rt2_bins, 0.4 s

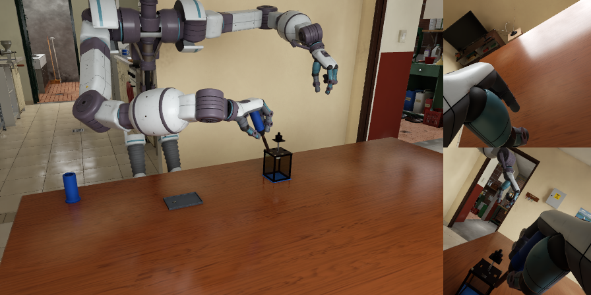R 686 232 213, -15 56 -82, -17 80 58, 17, tips 21 37 153, 33 75 154, 10 74 155. L 477 648 294, 0 0 -100, -98 -18 0, 19, tips 21 -31 153, 23 -85 155, 8 -54 93. Base. Camera 1620 -302 522, -87 36 -33, 39 92 0

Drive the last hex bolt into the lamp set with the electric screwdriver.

0 123 75 115 109 139 51 251 128 128 128 128 128 128 128 128 128 128 128 128 128 128 128 216 128 128 128 128 128 128 128 128 128 128 128 128
